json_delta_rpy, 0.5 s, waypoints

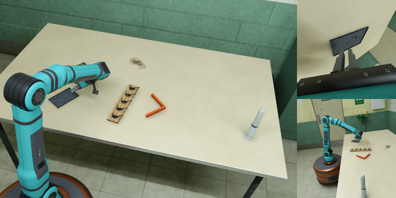R 556 254 57, -43 59 -68, -89 -20 40, 12. Base. Camera -185 -754 1199, 59 39 -71, 59 -80 5

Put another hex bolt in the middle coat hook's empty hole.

{"arm": {"position": {"x": -36.6, "y": 47.9, "z": -12.5}, "rotation": {"roll": 18.6, "pitch": -19.8, "yaw": 23.3}}}
